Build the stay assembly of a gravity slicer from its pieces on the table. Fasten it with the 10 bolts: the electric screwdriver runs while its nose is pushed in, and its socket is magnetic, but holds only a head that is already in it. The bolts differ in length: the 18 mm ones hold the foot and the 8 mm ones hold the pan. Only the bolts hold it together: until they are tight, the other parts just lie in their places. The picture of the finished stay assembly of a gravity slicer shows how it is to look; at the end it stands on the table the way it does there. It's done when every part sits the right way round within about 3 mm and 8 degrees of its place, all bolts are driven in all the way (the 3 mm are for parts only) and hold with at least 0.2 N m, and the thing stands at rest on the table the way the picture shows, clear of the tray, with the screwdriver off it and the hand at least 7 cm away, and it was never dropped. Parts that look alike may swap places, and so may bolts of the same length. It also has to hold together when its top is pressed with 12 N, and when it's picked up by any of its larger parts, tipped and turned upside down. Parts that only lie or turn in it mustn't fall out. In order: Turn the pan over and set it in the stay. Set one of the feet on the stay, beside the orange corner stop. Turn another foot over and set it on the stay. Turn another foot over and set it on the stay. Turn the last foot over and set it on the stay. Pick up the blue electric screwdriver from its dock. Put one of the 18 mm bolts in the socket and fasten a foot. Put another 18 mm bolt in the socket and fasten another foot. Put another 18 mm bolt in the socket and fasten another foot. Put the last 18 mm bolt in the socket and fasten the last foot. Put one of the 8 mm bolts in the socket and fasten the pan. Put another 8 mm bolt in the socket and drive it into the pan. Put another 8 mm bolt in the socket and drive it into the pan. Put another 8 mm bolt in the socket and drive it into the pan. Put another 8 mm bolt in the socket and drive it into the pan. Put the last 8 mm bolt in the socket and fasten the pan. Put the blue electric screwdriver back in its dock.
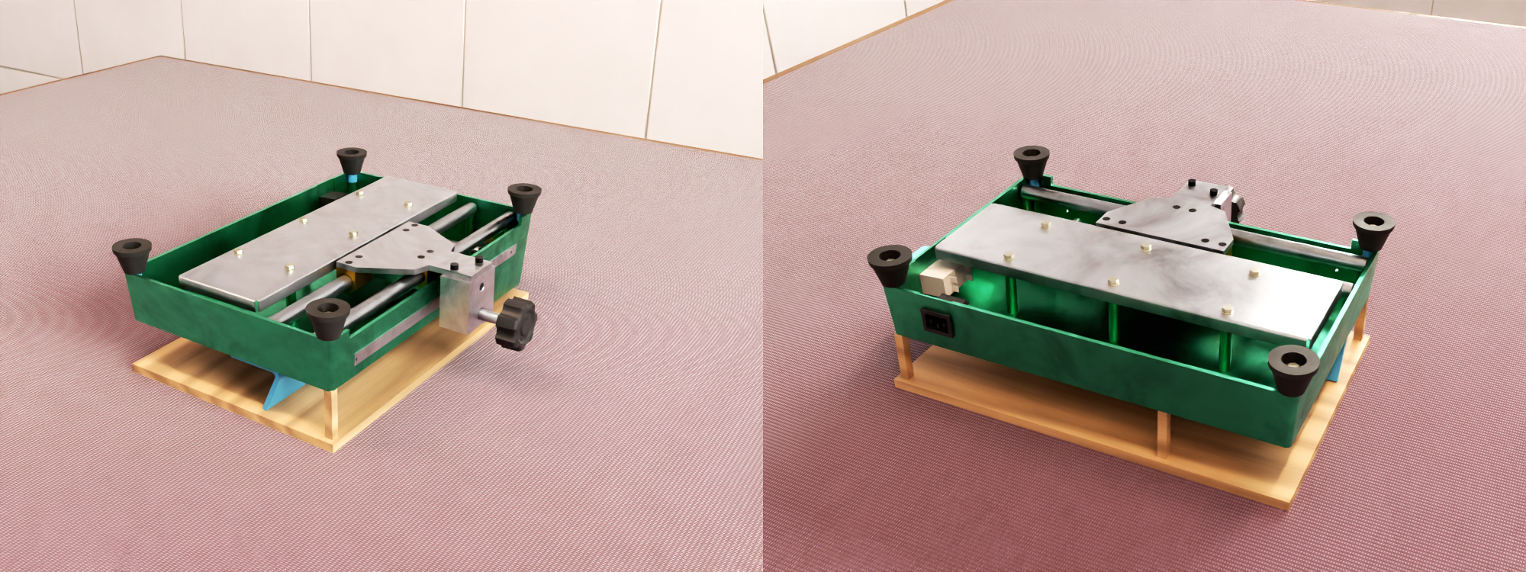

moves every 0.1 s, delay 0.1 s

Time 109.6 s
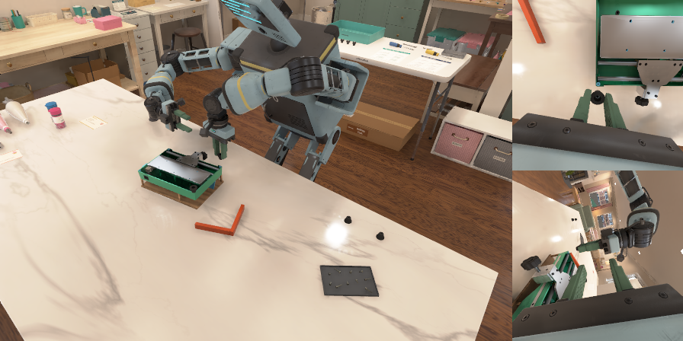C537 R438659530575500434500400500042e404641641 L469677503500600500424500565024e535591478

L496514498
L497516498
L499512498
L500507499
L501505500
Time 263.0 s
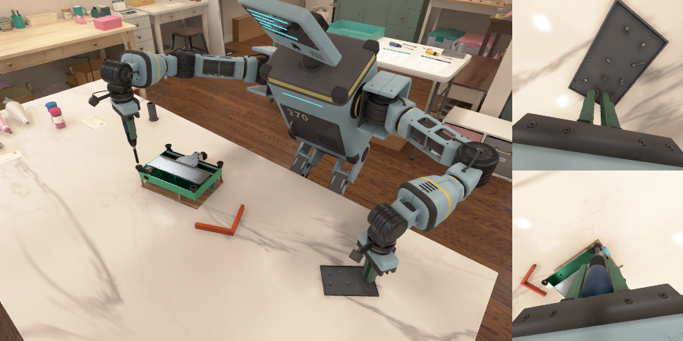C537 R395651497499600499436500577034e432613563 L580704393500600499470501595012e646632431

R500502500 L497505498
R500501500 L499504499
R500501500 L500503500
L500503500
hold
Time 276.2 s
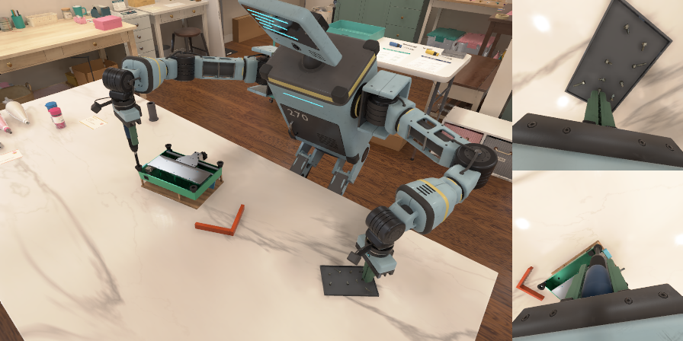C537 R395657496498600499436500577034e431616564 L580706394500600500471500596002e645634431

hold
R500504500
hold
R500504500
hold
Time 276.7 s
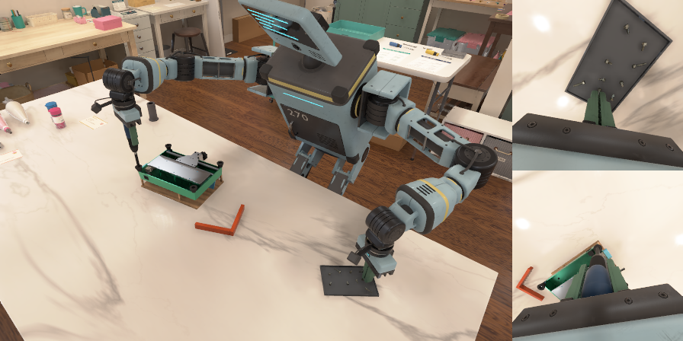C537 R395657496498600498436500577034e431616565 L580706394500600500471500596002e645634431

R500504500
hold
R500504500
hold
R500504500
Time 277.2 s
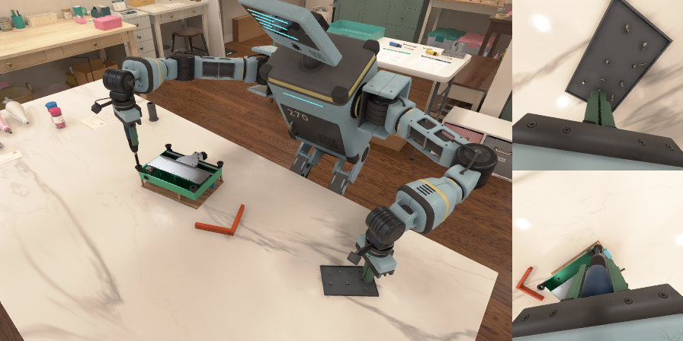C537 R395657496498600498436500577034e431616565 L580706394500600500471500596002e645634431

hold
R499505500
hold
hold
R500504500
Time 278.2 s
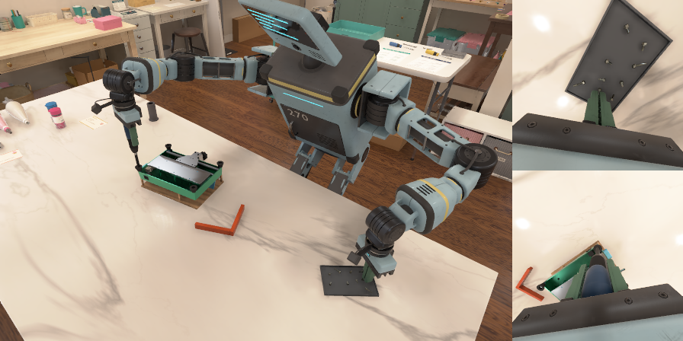C537 R395658496498600498436500577034e431616565 L580706394500600500471500596002e645634431

R500504500
hold
R500504499
hold
hold
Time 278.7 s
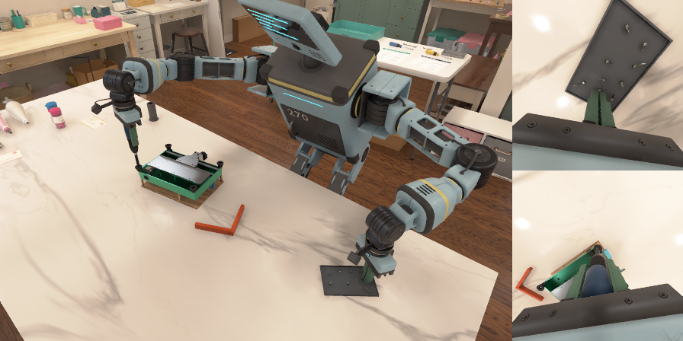C537 R395658496498600498436500577034e431616564 L580706394500600500471500596002e645634431

hold
hold
hold
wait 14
R500503500 L500500500
R500498500 L499495499500501500500
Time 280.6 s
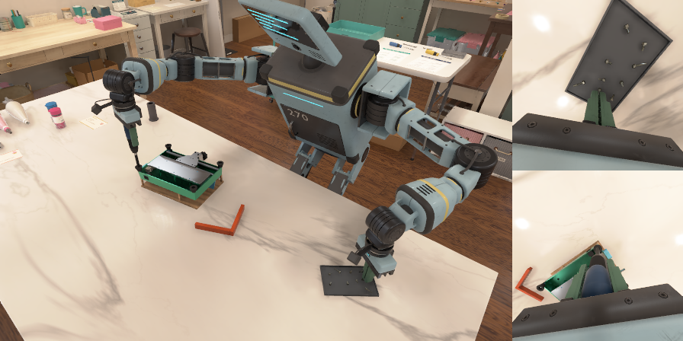C537 R395658496498600499436500577034e431616564 L580706394500600500471500596002e645634431

R500491500 L498488499501502501500
R499480500 L497477501503503503500
R502465501 L495468505505505506500
R517464498 L484471518509510511500
R531469494 L471477531513515516500
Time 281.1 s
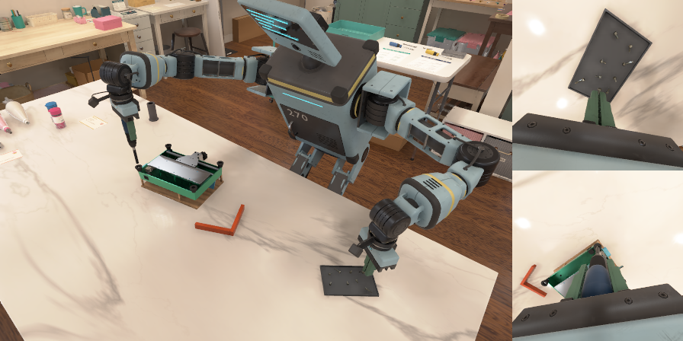C537 R395650496499600499436500577034e432612563 L579697395495600504476495597002e647632431

R541482490e502490503 L463486536514517519500e496499497
R548494486 L459492537514518520500
R551499486 L458493538513517522500
R552497487 L457493539513516523500
R551498489 L457493540512515524500
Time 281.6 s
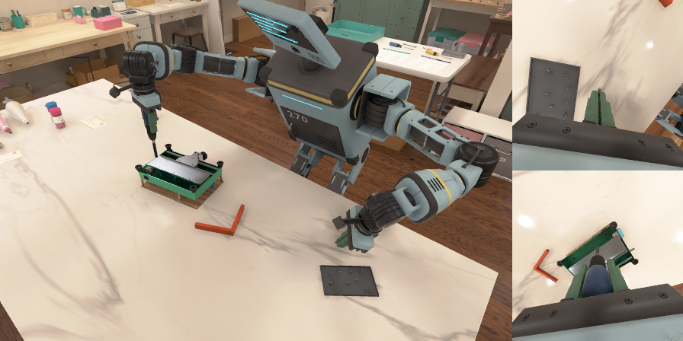C537 R418641491498600499436500577034e433608564 L559689413468589533513469594002e645632430

R549497489 L458492539510514525500
R550498487e506493486 L459493539509513525500
R552499485 L459494539509511526500
R552500485 L460494537508510526500
R552501486 L460494537507509526500
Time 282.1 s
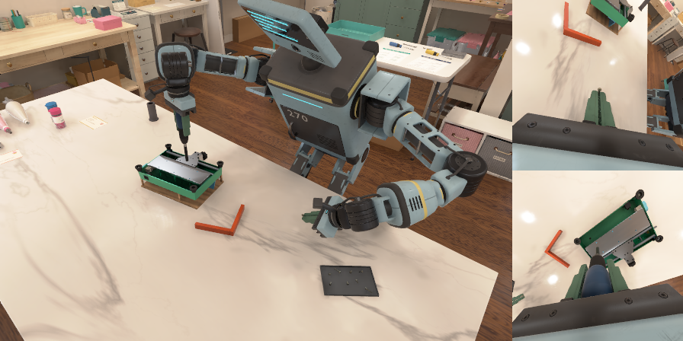C537 R445640484498600498436500577034e435606558 L537684435445559559551468579002e638639428

R551499486 L460494537507507527500
R550498486 L461495537507506527500e476530500
R549498487 L461494536506505526500
R548498488e519491476 L462494534505503524500
R549498488 L468495532504501517500
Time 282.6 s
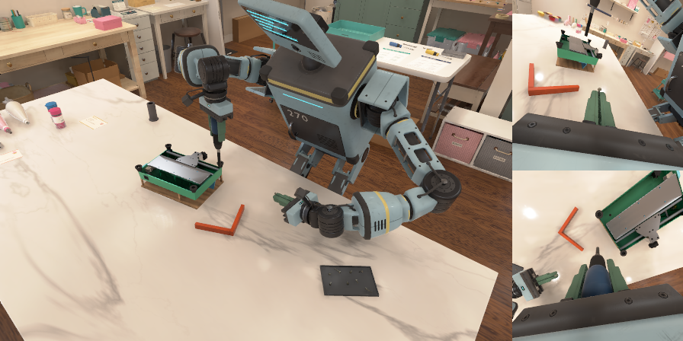C537 R473641476499600499436500577034e443603545 L515681455435520573573490568002e625655427

R549498488 L475496527502500509500
R545497489 L483496519
R539497490 L490499513
R528498492 L496500506
R516499495 L499500502
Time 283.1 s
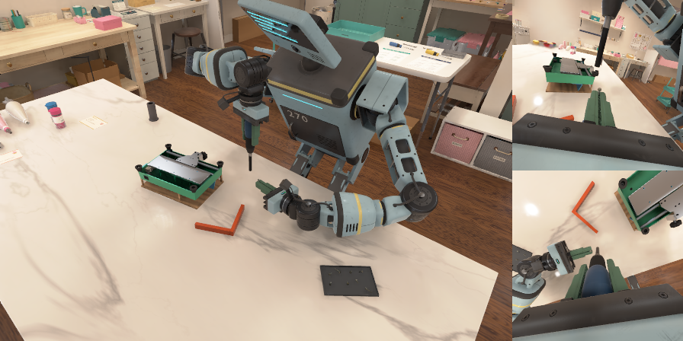C537 R499640470499600499436500577034e455600531 L503679468433506574574500567002e615665429

R507499498
hold
hold
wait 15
R500500500
R500502500
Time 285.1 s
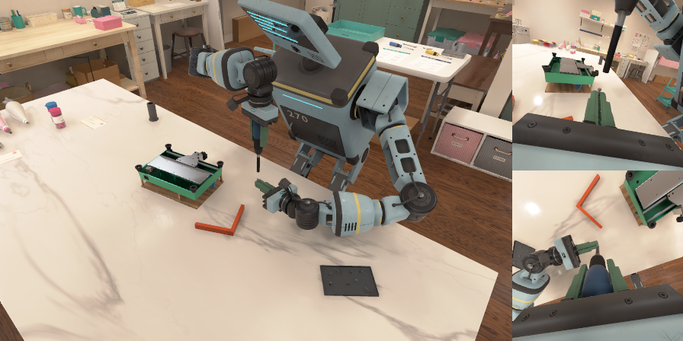C537 R503640468499600499436500577034e457600529 L502679468433507574574500567002e615665429

R500505500
R500507500
R499509501e498501501
R498510501
R499509501
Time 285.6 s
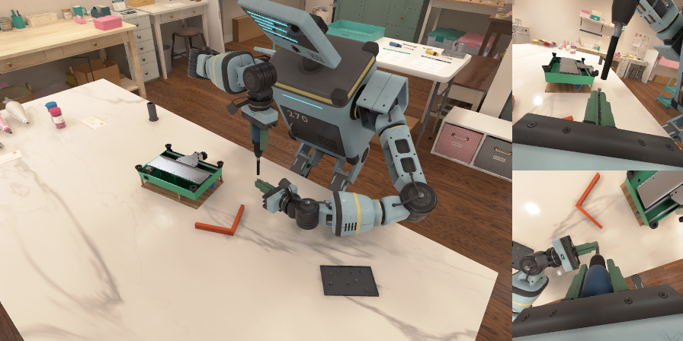C537 R503643468499600499436500577034e457601529 L502679468433507574574500567002e615665429

R499506500
R500503500
R500502500
R500502500
R500502500
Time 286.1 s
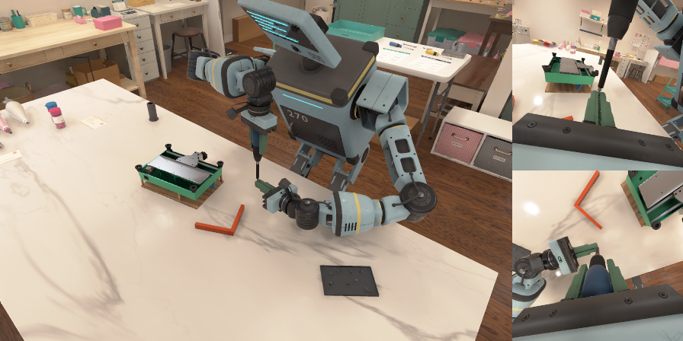C537 R502647469499600499436500577034e456602529 L502679468433506574574500567002e615665429

R500502500
R500503499
hold
R500502500
R501503500
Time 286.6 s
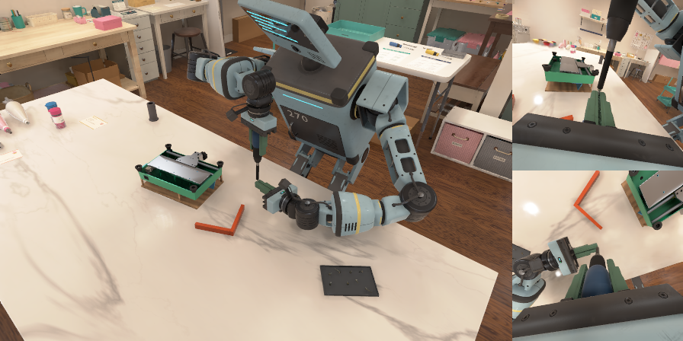C537 R502648468499600499436500577034e456603529 L502680468433507574574500567002e615665429

R501504500
R500504500
R500505500
R500505500
R500505500
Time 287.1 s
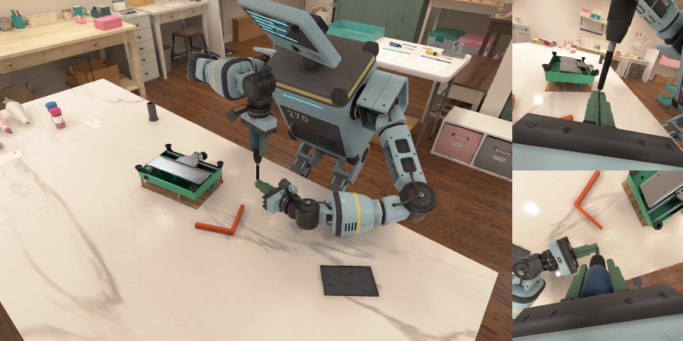C537 R502648468499600499436501577034e455603529 L502680468433507574574500567001e615664429

R500505500501500500500 L500497500
hold
R500503501
R500501501
R500500501
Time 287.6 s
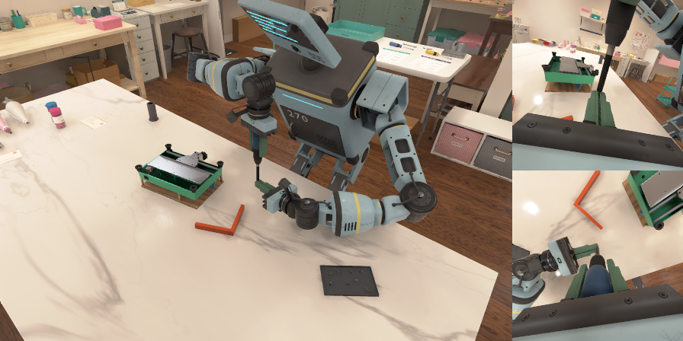C537 R503649468499600499436501577034e455604529 L502679469434507574575500567002e615664429

R500499501
hold
R501500501
hold
hold
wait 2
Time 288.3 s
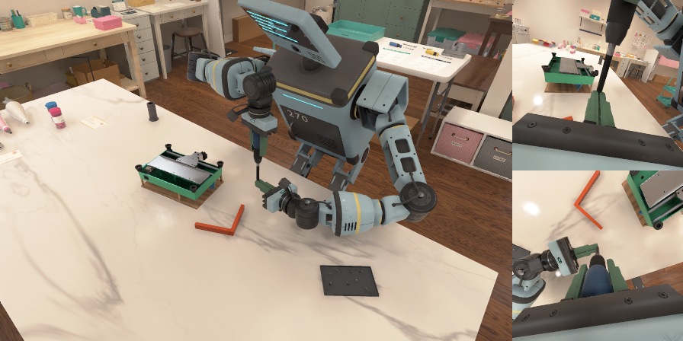C537 R503648468499600498436501577034e456603529 L502679469434507574575500567001e615664429

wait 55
L500500500500500500514
hold
hold
hold
hold
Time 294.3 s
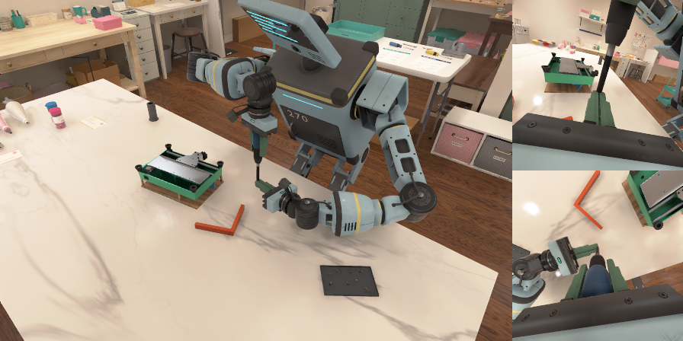C537 R503648468499600499436501577034e456603529 L502679469434507575575500566001e615665429

hold
L501500500
R499494501 L504500497
R496489502 L507499493500500499500
R488486509 L513498485502499494500
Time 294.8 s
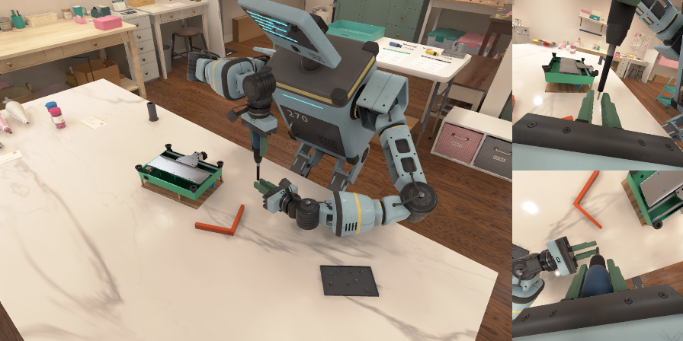C537 R503648469499600499436500577034e456603529 L503679468434507574575500567015e616664429

R479485517 L519498477503498489503e517480495
R469490524 L522500476505497482500
R462496529 L522502479507496476496
R457499531e471504539 L521503480508495472500
R457499531 L519502481508494472500
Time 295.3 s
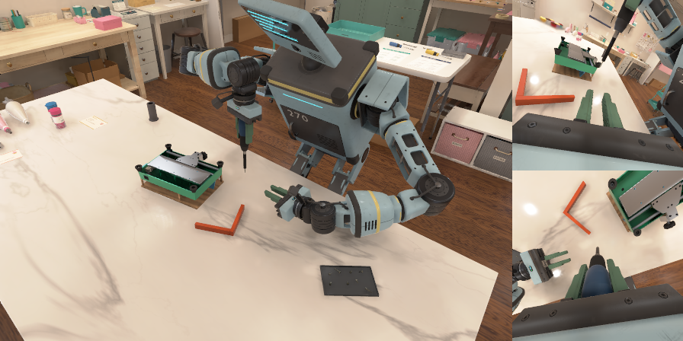C537 R489642479499600499436500577034e446602541 L513679457433519572568476569014e624654427

R458499530 L518503482508492472500
R456499529 L519503482507491472500
R456499529e483506541 L519503481507490473500
R457500530 L519503481507488474500
R458500532 L519502481506487474500
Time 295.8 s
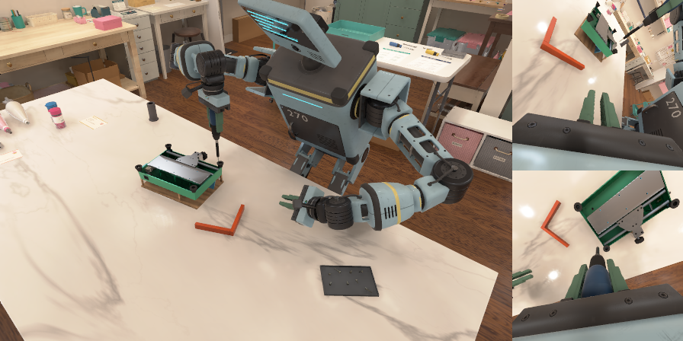C537 R465642495500600499436501577034e433606563 L523680447439543567533437571012e631641425

R458498532 L519501482506486474500e507479500
R458498531e494506539 L518501482506485474500
R458498529 L516500482505484476500
R456498530 L516500482504483476500
R455500532 L516502483504482476500
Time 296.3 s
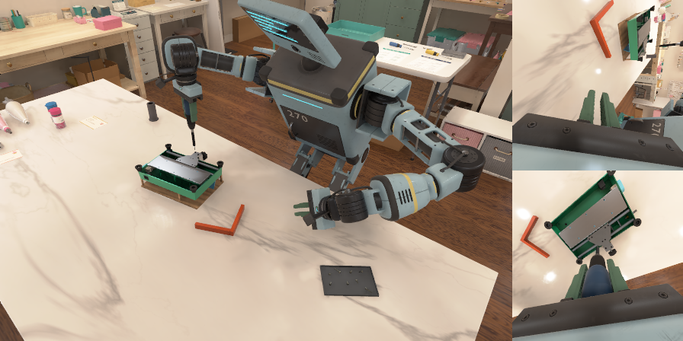C537 R442642512499600499436500577034e429611585 L533681437448564557480426565012e635631426

R456499531e501506531 L515502482503481477500
R459499529 L514502482502480478500
R467505524 L514501482502479479500
R473513519 L516501481501478480500
R482515511 L516502480500477480500
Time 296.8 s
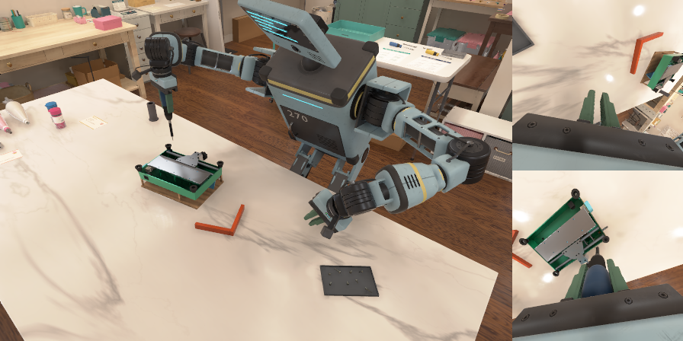C537 R419643529499600499436500577034e429615601 L541681427460581543431442544012e636625426

R492512505 L515502481500477481500
R497506502 L515503481499476482500
L515503480498476483500
R501499500 L515503481497475484500e498490500
L514504482496474485500
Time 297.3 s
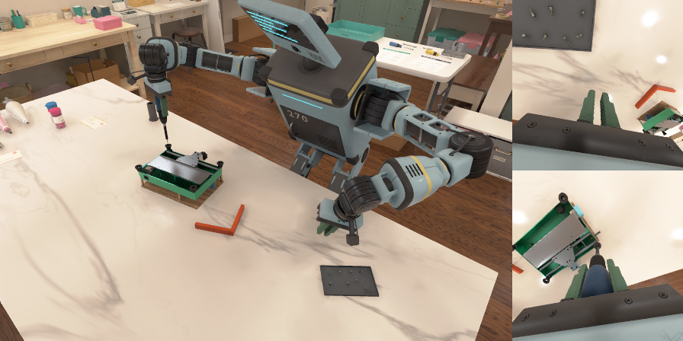C537 R414649532499600499436500577034e430618604 L549683416475593527404472506012e635621426

L513509482495474486500
L511515484495474487500
L509519485494474488500
L509524486493474489500e489498497
L508526488493477491500
